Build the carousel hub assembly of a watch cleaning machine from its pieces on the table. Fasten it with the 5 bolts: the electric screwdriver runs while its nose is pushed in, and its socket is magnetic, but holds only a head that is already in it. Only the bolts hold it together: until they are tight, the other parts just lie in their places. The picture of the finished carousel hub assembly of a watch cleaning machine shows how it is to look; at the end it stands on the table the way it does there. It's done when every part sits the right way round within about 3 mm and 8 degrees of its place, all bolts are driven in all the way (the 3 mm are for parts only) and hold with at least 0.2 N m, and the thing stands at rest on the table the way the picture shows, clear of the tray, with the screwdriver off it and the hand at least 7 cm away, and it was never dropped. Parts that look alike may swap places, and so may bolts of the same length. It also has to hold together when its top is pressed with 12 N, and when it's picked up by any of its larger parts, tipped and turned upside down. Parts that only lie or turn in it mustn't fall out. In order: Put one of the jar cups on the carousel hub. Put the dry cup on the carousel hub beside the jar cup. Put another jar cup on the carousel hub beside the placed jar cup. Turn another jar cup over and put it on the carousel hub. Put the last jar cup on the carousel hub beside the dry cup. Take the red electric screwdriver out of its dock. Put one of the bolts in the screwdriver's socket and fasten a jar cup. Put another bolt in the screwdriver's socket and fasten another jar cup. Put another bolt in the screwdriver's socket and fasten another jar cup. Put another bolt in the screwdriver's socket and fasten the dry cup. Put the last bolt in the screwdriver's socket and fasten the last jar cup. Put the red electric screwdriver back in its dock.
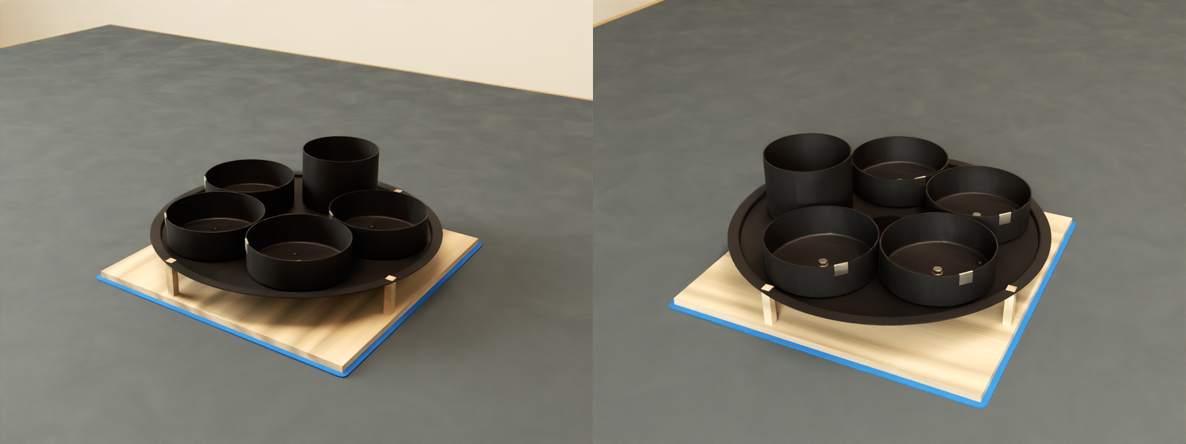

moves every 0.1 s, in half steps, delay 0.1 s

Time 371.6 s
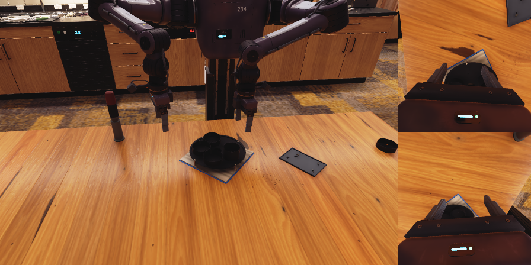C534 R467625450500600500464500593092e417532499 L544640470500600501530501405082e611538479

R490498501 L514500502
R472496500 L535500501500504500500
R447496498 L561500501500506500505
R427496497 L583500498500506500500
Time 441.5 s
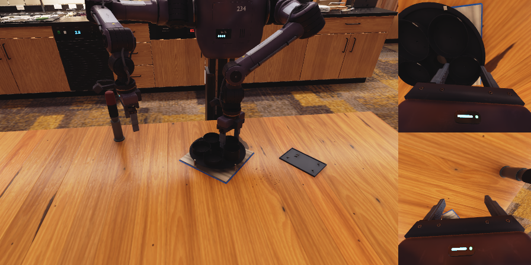C534 R441623448500600500450500586091e409536512 L531655461500600499573501568072e590542476

R581464516500430500485 L503500504
R582462518500428500500e520470471
R584460518500426500497
R584462520500426500500
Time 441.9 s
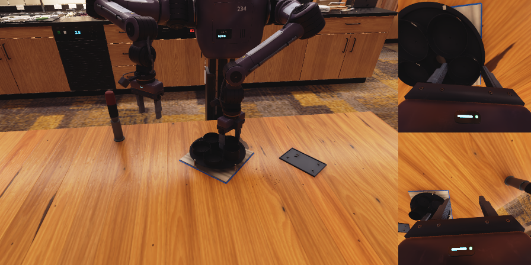C534 R459615451500600500412500548066e412531507 L531656461500600500573500568082e590542476

R582466520500428500500e531466465
R577468517500432498500e538452468 L502492502
R569470514500440498500 L502482502
R548478511500458500500 L504464501500498500503
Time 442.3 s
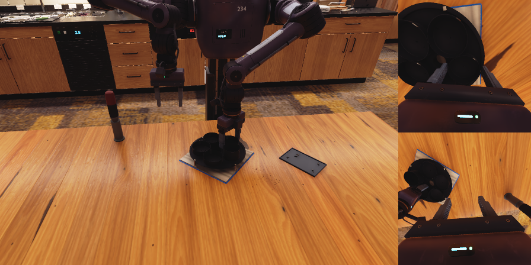C534 R476607455500600500400500496066e419522500 L531654461500600499573500568082e590541476

R528488508500478500500 L506444501500498500491
R513494504500490498500e509490495 L524438498500490500500
L546444497500480500478
R502498502500500500500 L572460495500470502500
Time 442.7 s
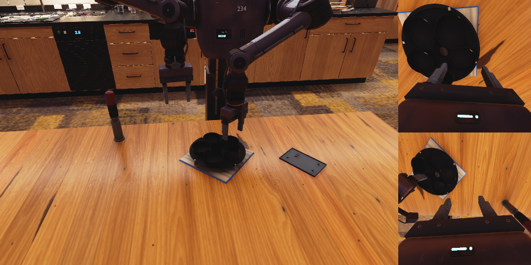C534 R482605456500600500402500479066e423518497 L535643460500600499569501572085e595535477

L590478492500462502465
L599488489500458500500
L599492487502458500481
L594494490502460500500
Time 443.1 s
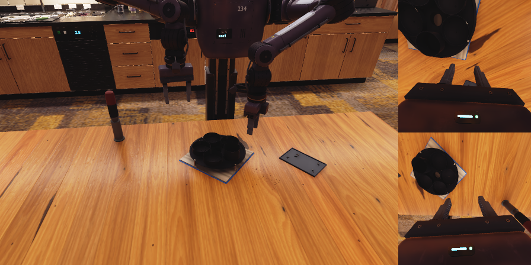C534 R482605456500600500402500480066e423518497 L555638458499600499545501589039e613531481

L592494494500460500486
L596494494500458500500e566494536
L602492491500458500494
L601492489500460500500
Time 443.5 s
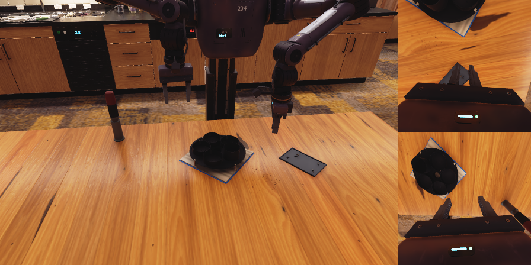C534 R482605456500600500402500480066e423518498 L575637456499600500515501599014e629530489

L601492489500460498500
L599492489502458498500
L596494490502458500500
L589496488500462500500
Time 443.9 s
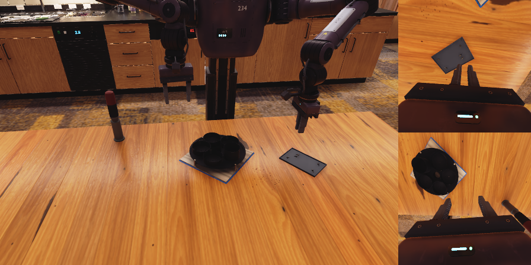C534 R482605456500600500402500480066e423518497 L598635453499600500483500599013e642531499

L579496490500466500500
L556496494500476498500
L530498497500488498500
R498498502 L512498500
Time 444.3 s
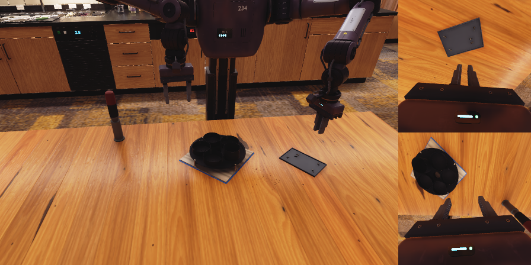C534 R482605456500600500402500480066e423518497 L613635451499600500462500592013e649532506

L502498502500498500500
hold
hold
hold
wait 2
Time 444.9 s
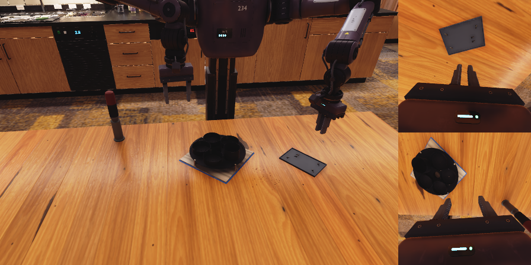C534 R482605456500600500402500480066e423518497 L614635450499600500460499592013e650532507

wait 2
B498495500
B493486500
B488476500
B483466500
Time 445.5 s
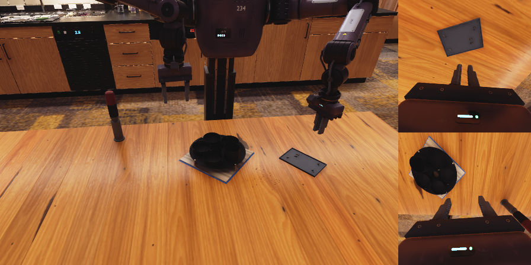C534 R479605457500600500402500480066e420518498 L611636452499600501460499592013e647532508

B479457500
B475451500
B473447499
B472444499
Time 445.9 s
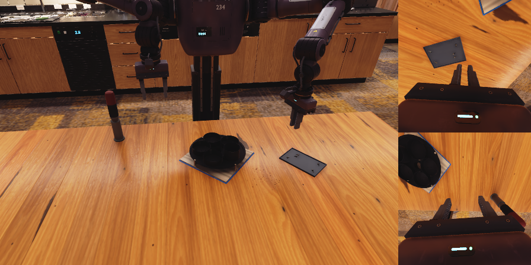C534 R457605466500600500402500480066e401518506 L589635460499600500460499592013e628532515

B472442500
B472443500
B474447500
B476452499
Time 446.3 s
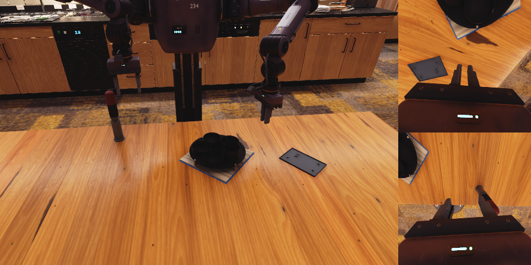C534 R431605476500600500402500480066e375518516 L562635470500600500460499592013e602532525

B479458500
B483466500
B488475500
B493485500
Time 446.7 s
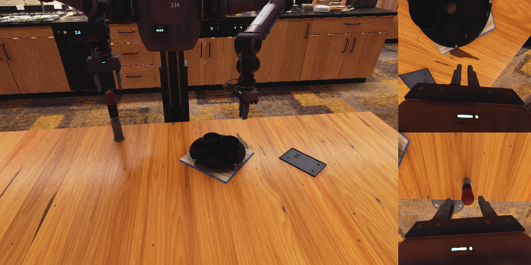C534 R412605483501600500402501480066e356518524 L544634477500600500461500592013e582532533

hold
hold
hold
hold
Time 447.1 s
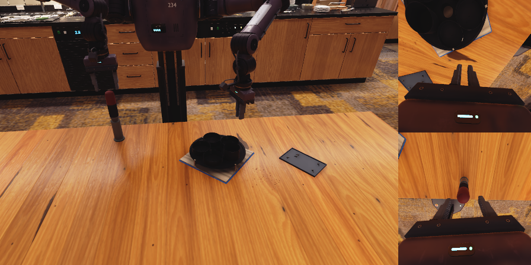C534 R411605484500600500402500480066e352518525 L542635478499600501460499592013e578532534

hold
hold
hold
hold
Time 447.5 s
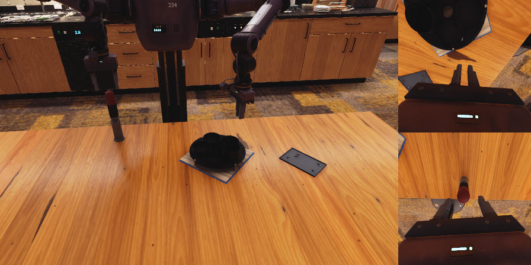C534 R410605484500600500402500480066e352518526 L542635478500600500461499592013e578532534

hold
hold
hold
hold
hold
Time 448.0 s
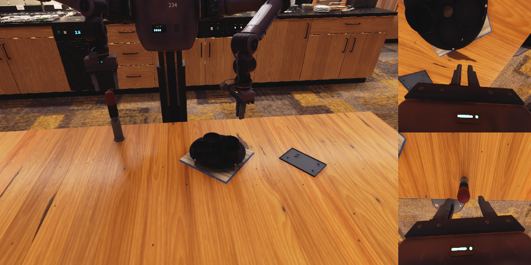C534 R410605484500600500402500480066e352518525 L542635478499600500460499592013e578532534

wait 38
R500502502
R502508502
R502518502
R502532502
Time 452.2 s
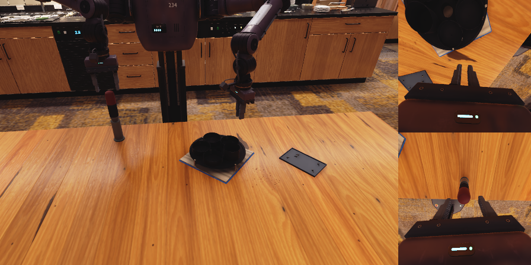C534 R411607484500600500402500480066e352518525 L542635478499600500460499592013e578532534

R502540502
R503540504
R500540502500500500500
R500546502
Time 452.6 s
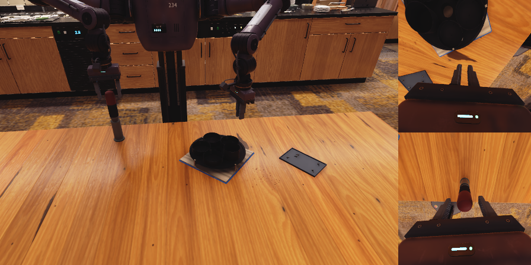C534 R411615484500600500402500480066e353521522 L542635478499600500460499592013e578532534

R500548502
R498544502
R498536502500500500460e510508486
R499522504500500500460
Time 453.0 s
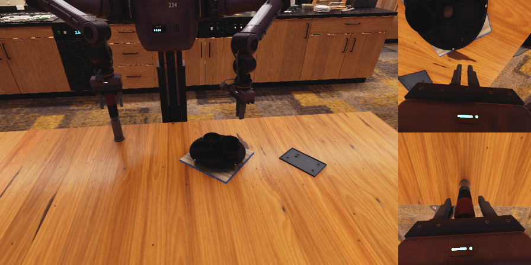C534 R411626484500600501402500480066e354525519 L542635478499600500460499592013e578532534

R501508504498500500460
R501502504
R498500502500500500460
R498498502500500500460
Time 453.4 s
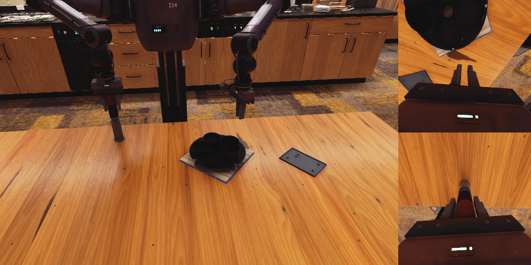C534 R411628484500600500402500480037e354526518 L542635478499600500460499592013e578532535

R500498502500500500490
R500498502500500500490
R500498502500500500490
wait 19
R500494502
R498490502
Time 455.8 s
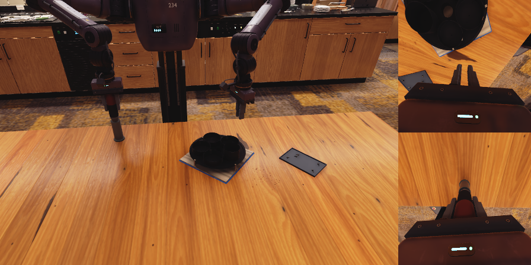C534 R411628484500600500402500480038e355526518 L542635478499600500460499592013e578532534

R498470502
R499448504
R500434502
R500426500
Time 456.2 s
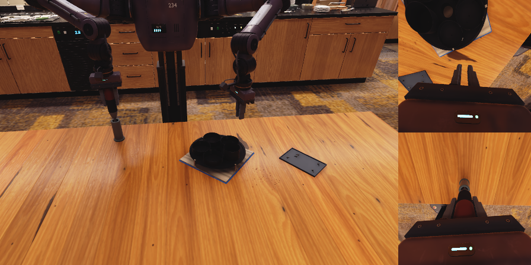C534 R411620484500600500402500480038e353524520 L542635478500600500460499592013e578532535

R500424500
R500426500e504470512
R504440501
R510456502e514472500
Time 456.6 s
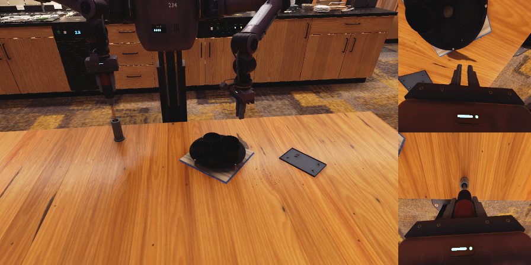C534 R411605484500600500402500480038e352518524 L542635478499600500460499592013e578532534

R531474505e529464490
R555484506
R578488508
R593488512e568476455
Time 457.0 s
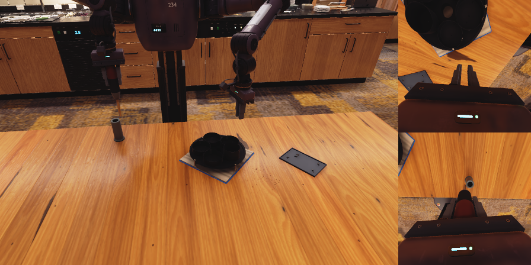C534 R420600484500600500402500480038e357512523 L542635478500600500460499592013e578532534

R597488514
R599488511
R597488510
R596486508e584486467
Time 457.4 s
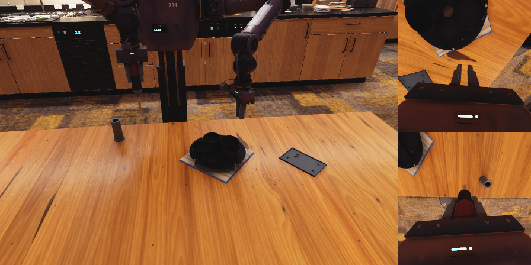C534 R442598487499600500402499480038e373507513 L542635478499600500460499592013e578532534

R597486510
R595486510
R593488510
R595488512e589498488
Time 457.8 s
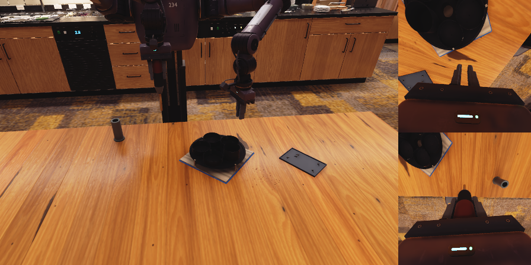C534 R464596488499600500402499480038e392505507 L542635478499600500460499592013e578532534

R597488512
R597486512
R597486510
R595486510
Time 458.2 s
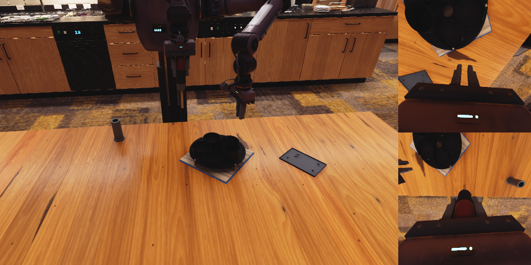C534 R486594490499600500402499480038e412505505 L542635478499600500460499592013e578532534

R588488509e590504523
R580488508
R555490506
R529494504
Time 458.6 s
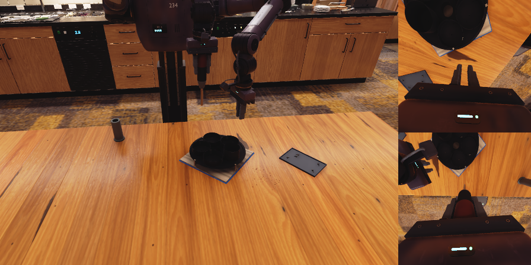C534 R505592492499600501402499480038e432506510 L542635478499600500460499592013e578532534

R508496501
hold
hold
hold
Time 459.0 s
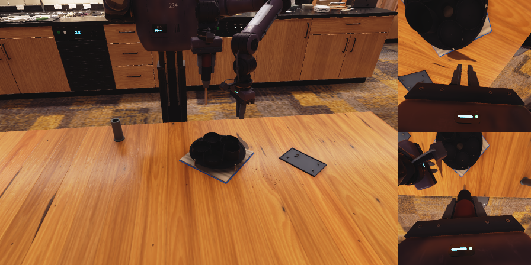C534 R508592492500600500402500480038e436507511 L542635478499600500461499592013e578532534

hold
hold
hold
hold
B502503500
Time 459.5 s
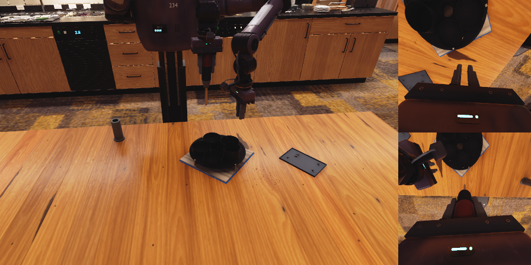C534 R508592492500600500402500480038e436507511 L542635478499600500460499592013e578532534

B508510500
B515520500
B523531500
B529540500
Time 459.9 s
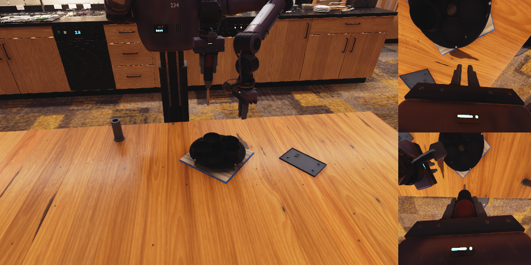C534 R511591489500600500402500480038e441507508 L546634476500600500460500592013e583532531

B534545500
B536548500
B536548500
B533545499
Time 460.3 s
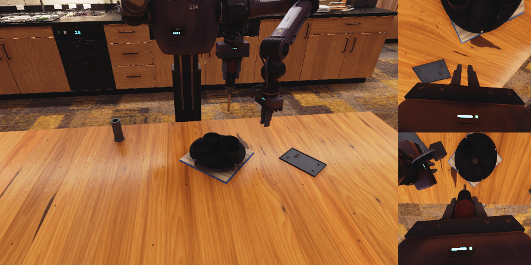C534 R533592476499600500402500480038e462507496 L568635462499600501460499592013e603532519

B530540500
B525534500
B518525500
B510514500
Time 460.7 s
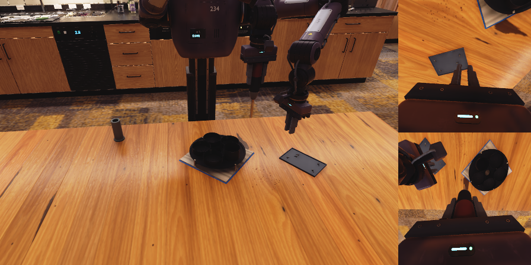C534 R553592464499600500402500480038e480507484 L587635450499600501461499592013e622532507

hold
hold
hold
hold
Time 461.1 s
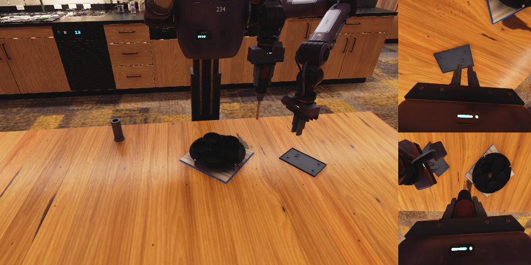C534 R556592462500600500402500480038e483506481 L590635449499600500461499592013e626532505

hold
hold
hold
hold
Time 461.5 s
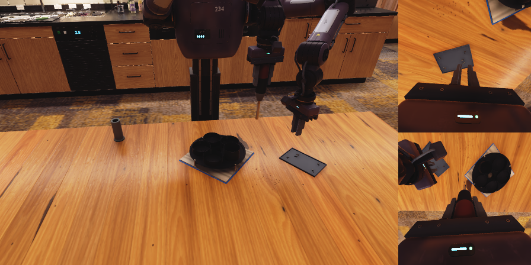C534 R556592462499600500402499480038e484507482 L591635448499600501460499592013e626532505

hold
hold
hold
hold
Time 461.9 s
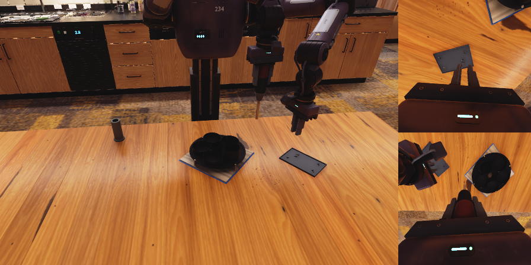C534 R556592462500600500402500480038e484507482 L590635449499600500461499592013e626532505

hold
hold
hold
hold
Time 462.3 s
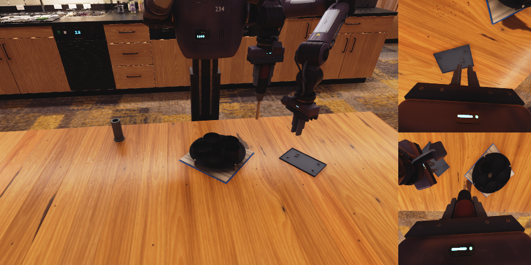C534 R556592462500600500402500480038e484507482 L590635448499600500461499592013e626532505

hold
hold
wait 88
L498500502
L498508502
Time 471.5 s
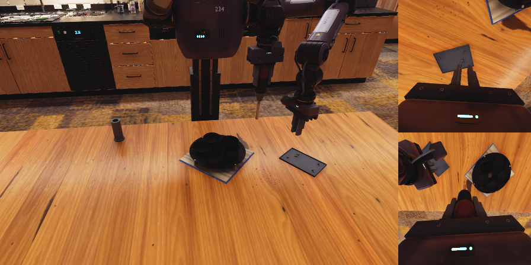C534 R556592462500600500402500480038e484507482 L590635448499600500461499592013e626532505

L498524502
L502552502
L504574501e496550484
L502580502
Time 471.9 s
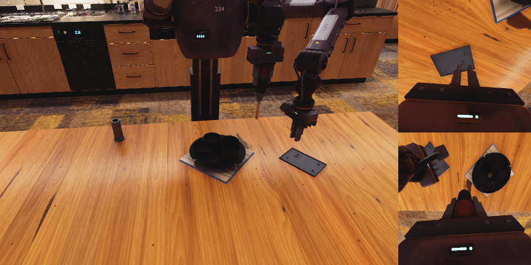C534 R556592462500600500402500480038e484507482 L591644448500600501461499592013e625535503

L500572502498498500500
L498550500
L498528502
L501512504
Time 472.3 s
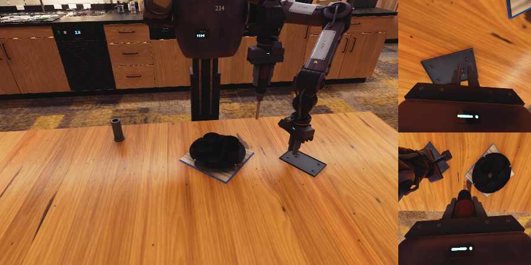C534 R556592462500600500402500480038e484506481 L591658448499600500460499592013e624544500

L499504504
L498500502
hold
hold
hold
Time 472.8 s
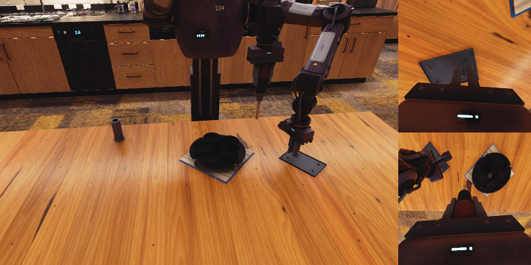C534 R556592462500600500402500480038e484506481 L591659448499600500460500592013e624545500

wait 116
L498498502500500498496
L496498503500502498500
L492500503
L492506503500502500506
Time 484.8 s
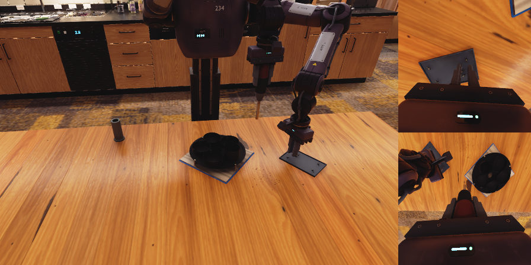C534 R556592462500600500402500480038e484506481 L591659448500600500460500592013e623545500

L492514503
L496518503
L498516502
L498510502
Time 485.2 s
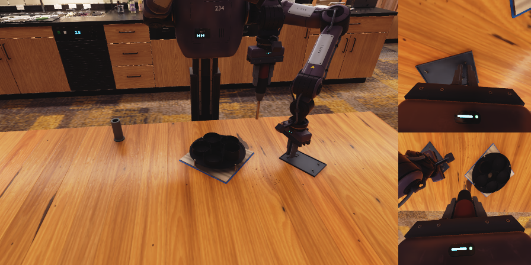C534 R556592462500600500402500480038e484506481 L590662449500600500461500592009e622547498

L498504502
hold
L498500502500500500490
hold
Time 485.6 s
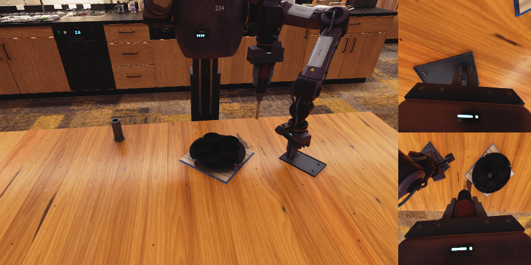C534 R556592462500600500402500480038e484506481 L590664449500600500461500592009e622548498

hold
hold
hold
hold
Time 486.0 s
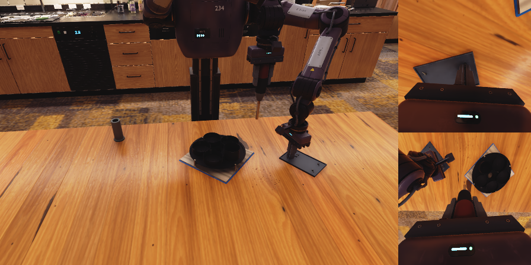C534 R556592462500600500402500480038e484506481 L590664448500600500461500592001e622548498

hold
hold
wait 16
L499494504
L497482505
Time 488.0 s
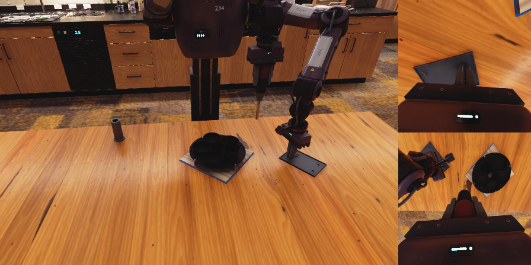C534 R556592462500600500402500480038e484506481 L590664449500600500461500592001e622548498

L490462503497502507500
L481440507495502519500
L468438515493502531500
L456458517488504540500
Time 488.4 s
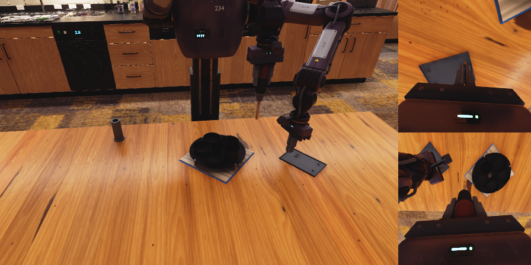C534 R556592462500600500402500480038e484506481 L587655449490599497462499593001e626545503

L450476518485504547500
L448482516485504549500
L448484518485504549500
L448484518483504549500
